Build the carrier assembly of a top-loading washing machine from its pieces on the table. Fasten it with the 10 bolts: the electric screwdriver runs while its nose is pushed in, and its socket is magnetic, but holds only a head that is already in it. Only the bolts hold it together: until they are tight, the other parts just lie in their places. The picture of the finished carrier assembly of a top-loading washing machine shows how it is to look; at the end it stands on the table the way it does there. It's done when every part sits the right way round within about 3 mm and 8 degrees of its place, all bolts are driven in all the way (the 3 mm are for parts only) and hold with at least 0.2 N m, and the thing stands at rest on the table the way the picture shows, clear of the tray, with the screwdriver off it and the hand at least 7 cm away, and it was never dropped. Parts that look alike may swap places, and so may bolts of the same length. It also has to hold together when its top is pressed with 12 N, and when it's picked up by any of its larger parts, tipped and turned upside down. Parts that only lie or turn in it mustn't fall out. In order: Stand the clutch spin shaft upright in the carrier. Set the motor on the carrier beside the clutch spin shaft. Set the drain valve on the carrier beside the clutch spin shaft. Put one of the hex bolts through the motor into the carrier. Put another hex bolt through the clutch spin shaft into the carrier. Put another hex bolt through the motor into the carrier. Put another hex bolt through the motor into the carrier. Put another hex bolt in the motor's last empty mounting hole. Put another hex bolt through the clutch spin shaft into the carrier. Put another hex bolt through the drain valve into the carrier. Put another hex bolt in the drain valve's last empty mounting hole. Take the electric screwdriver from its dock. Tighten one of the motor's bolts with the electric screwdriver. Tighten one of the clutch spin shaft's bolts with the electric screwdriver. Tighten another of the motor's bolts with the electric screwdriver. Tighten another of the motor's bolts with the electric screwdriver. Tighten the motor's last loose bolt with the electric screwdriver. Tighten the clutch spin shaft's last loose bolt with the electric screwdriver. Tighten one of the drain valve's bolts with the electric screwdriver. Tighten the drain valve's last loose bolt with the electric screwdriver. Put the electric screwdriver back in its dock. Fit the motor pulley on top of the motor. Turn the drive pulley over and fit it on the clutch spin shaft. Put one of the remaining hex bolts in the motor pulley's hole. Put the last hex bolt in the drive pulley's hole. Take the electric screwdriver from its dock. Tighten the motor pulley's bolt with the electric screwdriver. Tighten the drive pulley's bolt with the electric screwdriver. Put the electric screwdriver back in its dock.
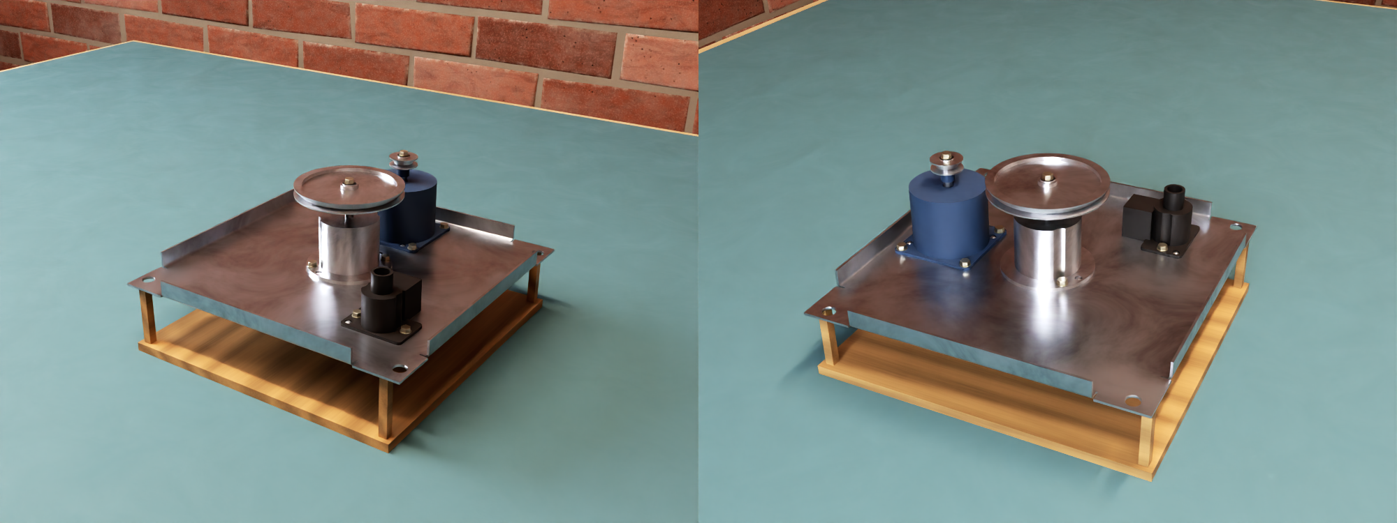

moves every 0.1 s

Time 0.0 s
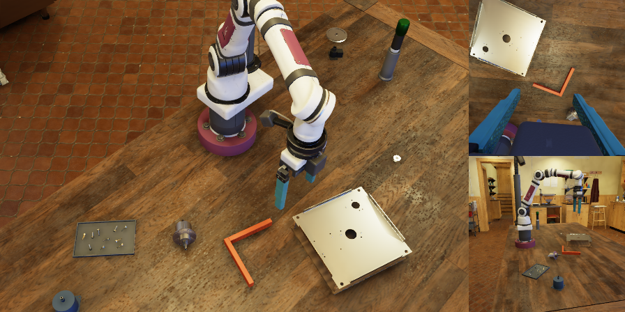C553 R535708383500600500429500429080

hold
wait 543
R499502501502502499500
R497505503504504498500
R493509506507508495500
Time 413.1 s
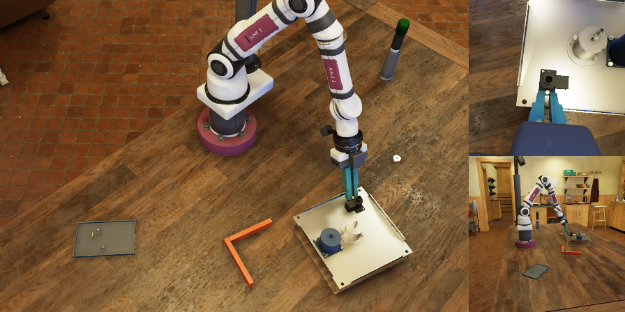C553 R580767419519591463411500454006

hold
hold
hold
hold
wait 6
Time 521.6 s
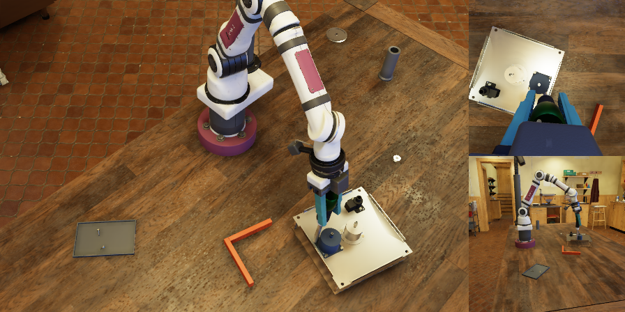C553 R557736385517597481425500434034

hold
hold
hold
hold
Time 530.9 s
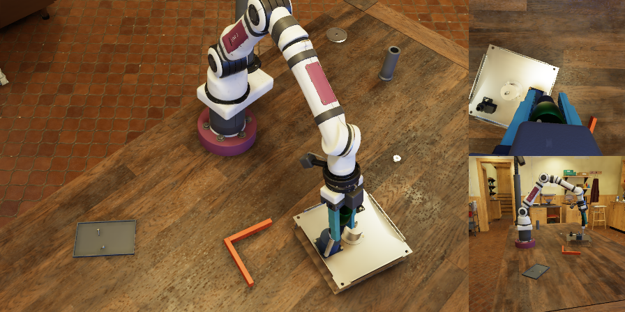C553 R563733375517597481425500434034

R499506500
R499507500
R499507500
hold
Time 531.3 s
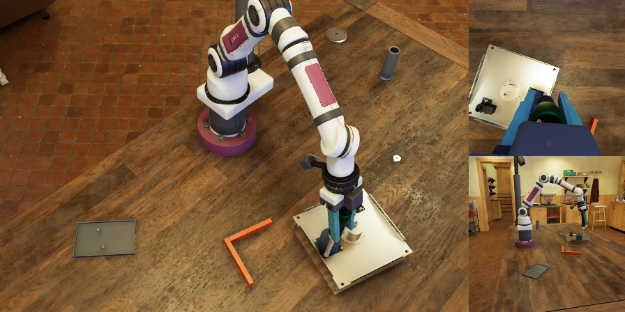C553 R563734375518596480425500434034

hold
R500506501
hold
hold
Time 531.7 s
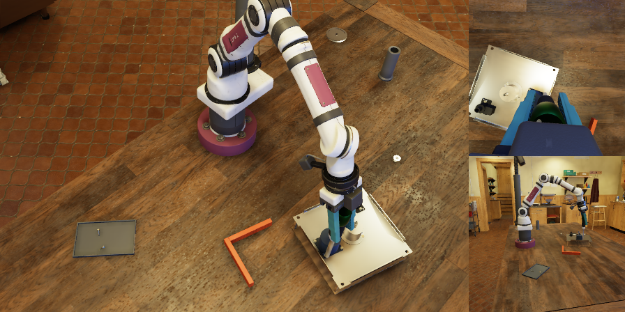C553 R562734375518596479425500434034

hold
hold
R500506499
R499507500
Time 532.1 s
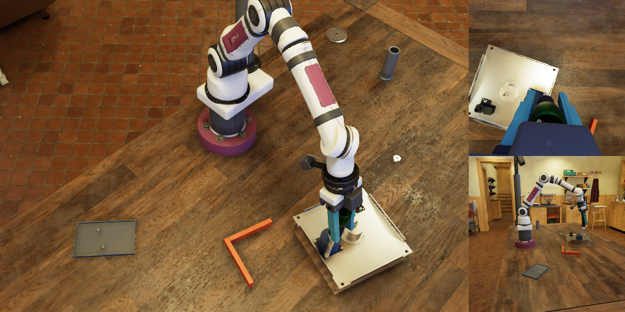C553 R562734374518596479425500434034

hold
hold
R500507500
hold
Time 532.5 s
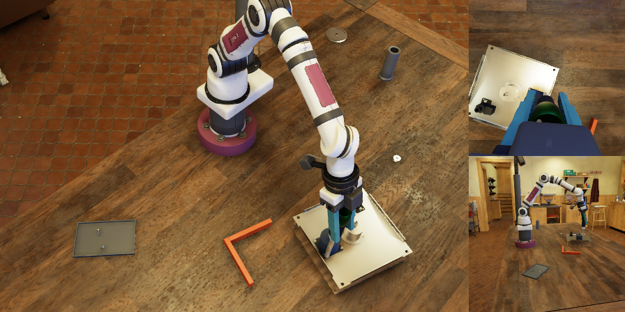C553 R562734375518596479425500434034

hold
hold
R500508500
R499508500
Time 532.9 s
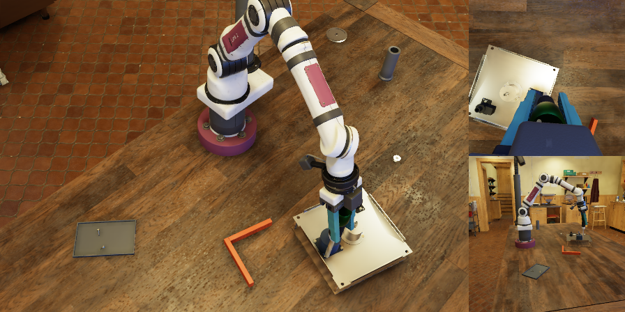C553 R562734375518596480425500434034

hold
hold
hold
R499509499
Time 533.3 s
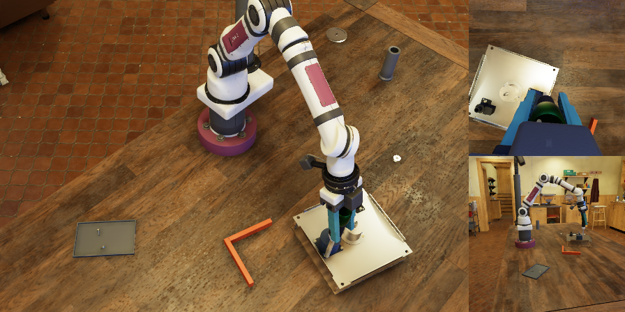C553 R562734375518596479425500434034

hold
hold
hold
R499509500
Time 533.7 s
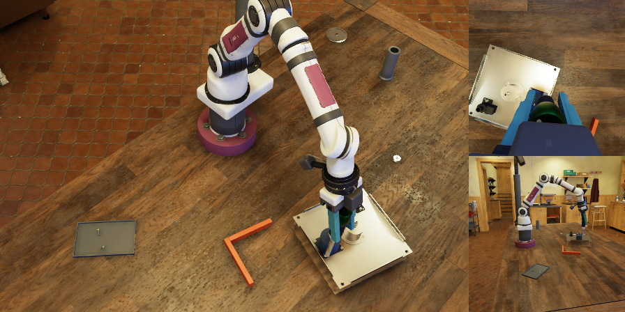C553 R563734375519596481425501434034

hold
hold
R501510501
hold
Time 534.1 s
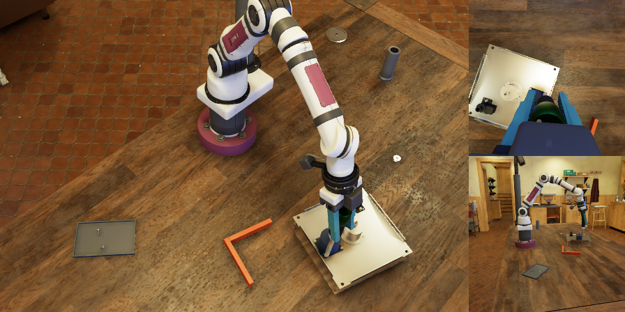C553 R563734375518596480425501434034

hold
hold
R501510500
R499510499
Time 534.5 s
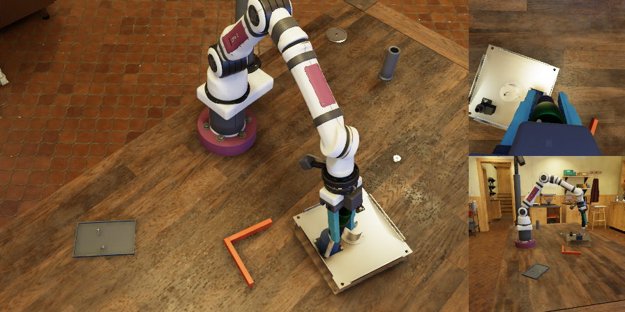C553 R563734375518596480425500434034

hold
hold
hold
hold
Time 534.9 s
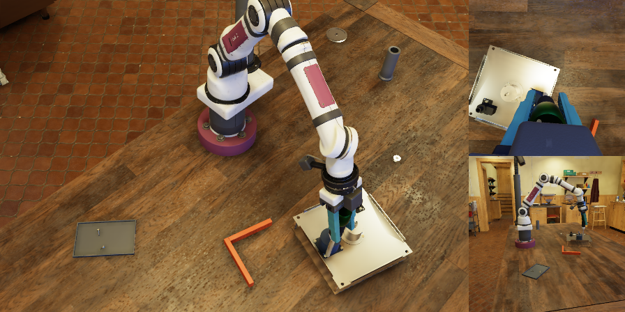C553 R563734375519596480425501434034

hold
hold
hold
hold
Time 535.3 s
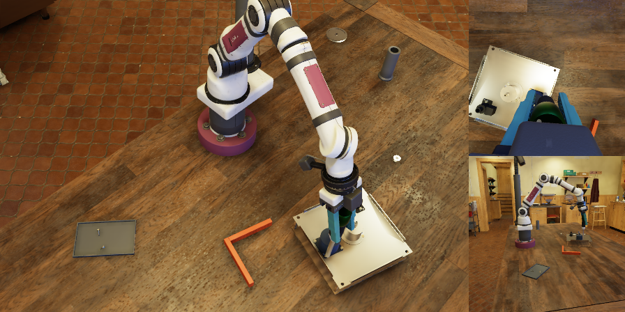C553 R563734375519596480425501434034

hold
hold
R500510500
hold
